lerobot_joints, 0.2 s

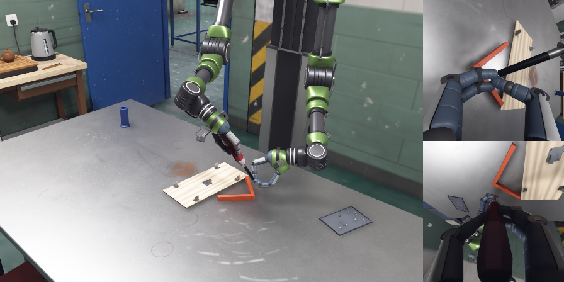R joints -26 31 55 61 -74 126, 519 168 200, -40 34 -85, -24 -93 -26, 19, tips 0 -18 145, 12 18 146, -12 18 146. L joints 33 -6 70 80 -91 38, 454 214 62, 55 -47 -69, 5 -80 59, 0, tips 0 4 128, 12 -3 130, -12 -4 130. Torso joints 753. Base. Camera 1447 882 836, -67 -59 -46, -67 75 2
{"right_j1.pos": -25.8, "right_j2.pos": 31.1, "right_j3.pos": 55.0, "right_j4.pos": 60.9, "right_j5.pos": -74.3, "right_j6.pos": 125.7, "right_grip.pos": 15, "right_thumb_x.pos": 0.0, "right_thumb_y.pos": -18.1, "right_thumb_z.pos": 144.8, "right_index_x.pos": 11.5, "right_index_y.pos": 17.8, "right_index_z.pos": 145.6, "right_middle_x.pos": -11.5, "right_middle_y.pos": 18.2, "right_middle_z.pos": 145.5, "left_j1.pos": 32.5, "left_j2.pos": -5.9, "left_j3.pos": 69.9, "left_j4.pos": 80.4, "left_j5.pos": -90.9, "left_j6.pos": 38.1, "left_grip.pos": 0, "left_thumb_x.pos": 0.0, "left_thumb_y.pos": 4.4, "left_thumb_z.pos": 127.9, "left_index_x.pos": 11.5, "left_index_y.pos": -2.6, "left_index_z.pos": 130.2, "left_middle_x.pos": -11.5, "left_middle_y.pos": -3.6, "left_middle_z.pos": 130.0, "t1.pos": 753.0, "forward.pos": 0.0, "left.pos": 0.0, "turn_left.pos": 0.0}

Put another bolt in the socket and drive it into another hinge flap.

{"right_j1.pos": -25.7, "right_j2.pos": 30.7, "right_j3.pos": 55.6, "right_j4.pos": 60.9, "right_j5.pos": -74.4, "right_j6.pos": 125.8, "right_grip.pos": 3, "right_thumb_x.pos": 0.0, "right_thumb_y.pos": -0.1, "right_thumb_z.pos": 137.4, "right_index_x.pos": 11.5, "right_index_y.pos": 1.9, "right_index_z.pos": 138.8, "right_middle_x.pos": -11.5, "right_middle_y.pos": 1.7, "right_middle_z.pos": 138.9, "left_j1.pos": 32.5, "left_j2.pos": -5.9, "left_j3.pos": 70.0, "left_j4.pos": 80.4, "left_j5.pos": -90.8, "left_j6.pos": 38.1, "left_grip.pos": 0, "left_thumb_x.pos": 0.0, "left_thumb_y.pos": 3.1, "left_thumb_z.pos": 127.2, "left_index_x.pos": 11.5, "left_index_y.pos": -1.2, "left_index_z.pos": 129.6, "left_middle_x.pos": -11.5, "left_middle_y.pos": -1.2, "left_middle_z.pos": 128.4, "t1.pos": 753.1, "forward.pos": 0.0, "left.pos": -0.2, "turn_left.pos": 0.0}
